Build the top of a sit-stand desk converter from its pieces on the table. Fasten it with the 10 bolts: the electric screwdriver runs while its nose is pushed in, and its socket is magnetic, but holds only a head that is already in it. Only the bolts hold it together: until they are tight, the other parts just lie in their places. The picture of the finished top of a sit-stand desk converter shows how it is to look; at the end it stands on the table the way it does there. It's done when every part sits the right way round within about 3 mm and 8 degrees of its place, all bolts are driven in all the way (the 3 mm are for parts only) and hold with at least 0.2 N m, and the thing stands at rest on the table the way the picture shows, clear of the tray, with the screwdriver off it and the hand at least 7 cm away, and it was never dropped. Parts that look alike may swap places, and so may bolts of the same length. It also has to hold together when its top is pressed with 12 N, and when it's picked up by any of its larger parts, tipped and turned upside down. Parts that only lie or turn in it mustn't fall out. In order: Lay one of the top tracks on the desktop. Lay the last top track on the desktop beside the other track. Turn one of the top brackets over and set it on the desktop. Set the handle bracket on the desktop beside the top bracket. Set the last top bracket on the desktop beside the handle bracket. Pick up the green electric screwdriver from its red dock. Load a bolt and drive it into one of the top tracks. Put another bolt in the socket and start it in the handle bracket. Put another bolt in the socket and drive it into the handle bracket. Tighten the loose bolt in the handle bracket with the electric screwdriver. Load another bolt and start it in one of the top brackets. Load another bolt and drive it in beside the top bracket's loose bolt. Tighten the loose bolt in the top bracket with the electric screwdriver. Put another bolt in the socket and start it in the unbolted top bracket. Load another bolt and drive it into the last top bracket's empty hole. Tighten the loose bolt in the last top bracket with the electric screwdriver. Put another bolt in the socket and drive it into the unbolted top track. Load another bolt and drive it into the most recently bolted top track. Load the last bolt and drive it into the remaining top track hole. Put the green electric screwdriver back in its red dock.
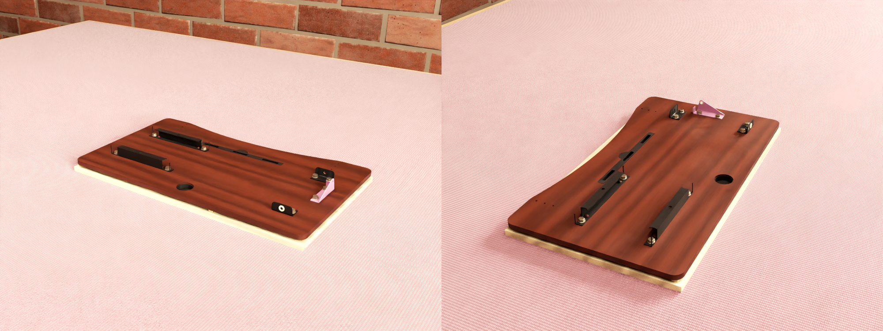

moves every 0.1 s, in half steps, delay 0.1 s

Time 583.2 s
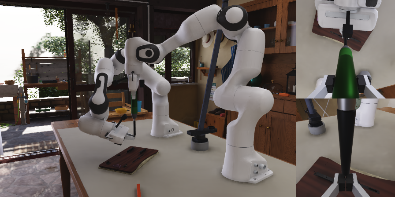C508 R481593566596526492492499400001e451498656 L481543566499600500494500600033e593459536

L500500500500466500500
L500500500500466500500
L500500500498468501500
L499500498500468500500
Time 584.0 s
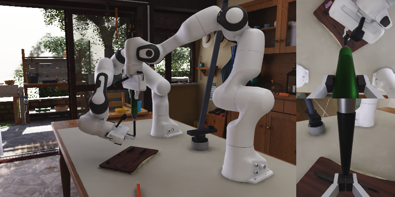C508 R481593566596526492492499400002e451498656 L481543566499600500446500584033e594459539

R500500500 L500498500500466500500
L500498500498466501500
L500498500498468501500
L500500500500468500500
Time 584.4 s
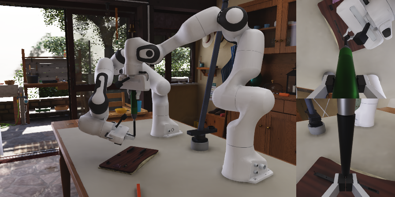C508 R481593566596526492492500400002e451498656 L481543566499600500426499568033e594460541

L500500500500468500500
L500500500500466500500
L500498500500474500500
L500498500500488500500
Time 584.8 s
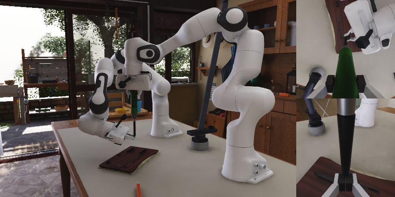C508 R481593566596526492492500400001e451498656 L481543566499600500413499549033e595460543

hold
hold
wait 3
Le476482432
hold
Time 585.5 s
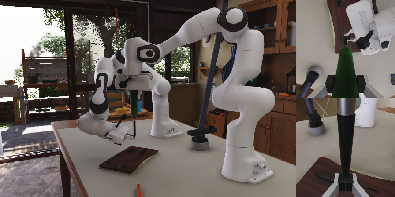C508 R481593566596526492492499400001e451498656 L481543566499600500412499548032e594459537

hold
hold
hold
hold
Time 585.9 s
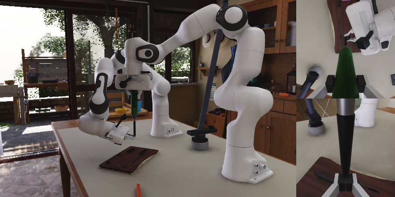C508 R481593566596526492492499400001e451498656 L481543566499600500412500548033e592458534

L500500500
hold
hold
hold
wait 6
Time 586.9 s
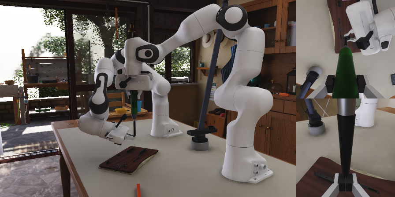C508 R481593566596526492492500400001e451498656 L481543566499600500412500548033e592458534

hold
hold
hold
hold
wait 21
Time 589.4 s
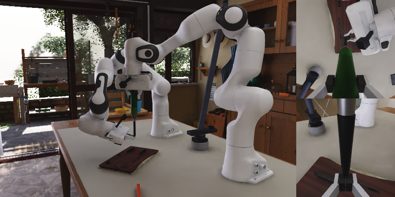C508 R481593566596526492492500400001e451498656 L481543566499600500412500548033e592458534

hold
hold
R500500500502500499517
hold
R500500500500500500500
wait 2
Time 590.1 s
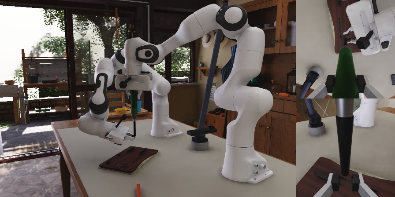C508 R481593566596526492492500400018e451498655 L481543566500600500412500548033e592458534

hold
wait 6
R496498501
R473492503
R449488510499500503500
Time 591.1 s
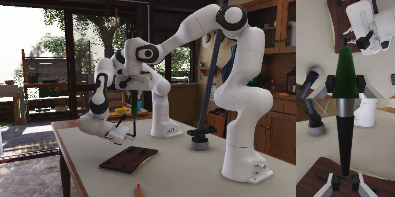C508 R480593566596526492492500400018e451498656 L481543566499600500412500548033e592458534

R433488530497498507500
R433492551494498513500 L500498500500502500500
R444502575492498520500e513460544 L501504502500510500500
R461508590490494525500 L504510502500520500500
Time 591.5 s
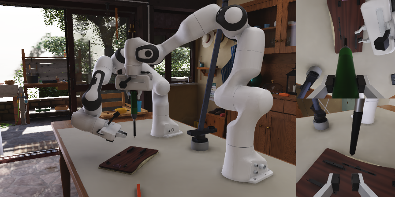C508 R468591572595531492493497400018e452496660 L481543566499600500412500548033e592458534

R471514598490492528500 L507516503500526500500
R472514600489492531500 L508518504500530500500
R472516602491492530500 L509518506500534500500
R471516601491492530491 L509518506500534500500
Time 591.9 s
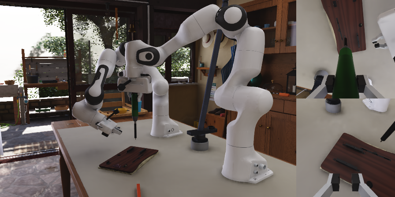C508 R460594595586551493500487401018e461481671 L482547567499600500425499566033e591458533

R471516601491492530500e550452532 L508520504500534500500
R471514601491490530500 L506518506500534500500
R471514601493488529500 L506518506500534500500
R472514600494488530500 L505518504500532500500
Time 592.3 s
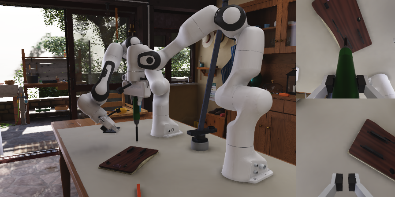C508 R453597617573568494510480402008e472471677 L484552568500600500445499584033e590458532

R471514601494490530500 L508518504500534500500
R471514601495488529500 L508518504498534501500
R470514599495488529500 L508522504498532501500
R470514599495488529500 L508526504500528500500
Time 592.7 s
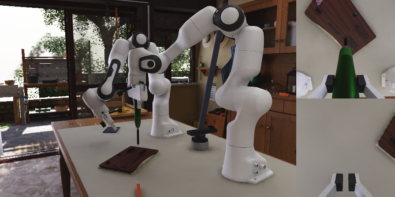C508 R447600639558581496523479405008e483464679 L486556569499600500468500595033e588458531

R470514599495488529500 L505532504500520500500
R471514601498486530500 L501536502500508500500
R471512601498486530500 L500524500
R471512601498486530500
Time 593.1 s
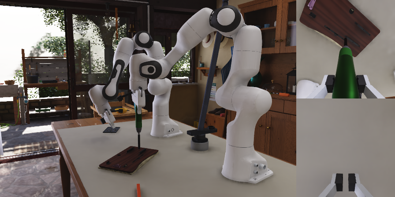C508 R441603660540592497537481409008e489462681 L486564569499600500480500598033e584458529

R470512599498486530500 L500496500
R468514600500486529500
R469514602501486531500
R471516601501486531500e490508547 L500498500500502500500
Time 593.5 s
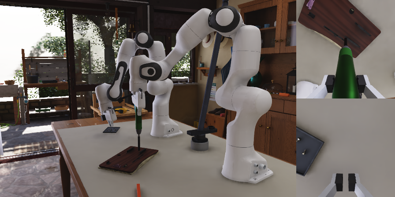C508 R434606682520598499550489414008e490462686 L486564569499600500480500598033e584458529

R472522595502488528500
R474532584501490523500
R482542553501494516500
R493544522
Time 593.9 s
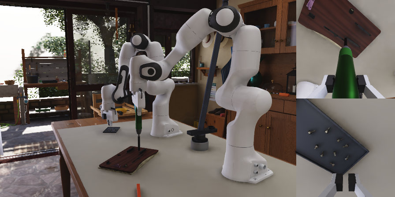C508 R428611701502600500558499419008e484466697 L486564569499600500480500598033e584458529

R499530503
R500510500501500502500
hold
R500500500 L500498500
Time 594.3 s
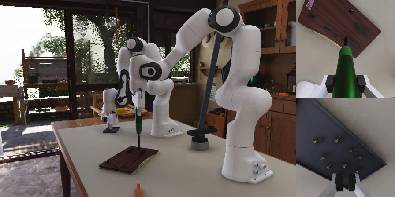C508 R428616702499600500559500419008e480469699 L486564569499600500481500598033e584458529

hold
hold
hold
hold
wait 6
